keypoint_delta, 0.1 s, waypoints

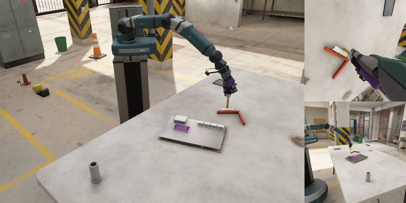R 438 677 1305, 21 51 -84, 58 63 53, 0, tips 72 92 78, 22 51 85, 5 42 72. Base. Camera 815, -2 48 88, 100 4 0

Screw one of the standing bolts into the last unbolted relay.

R500484499498502502498503502t492503502i500498494m500501493 B500500500
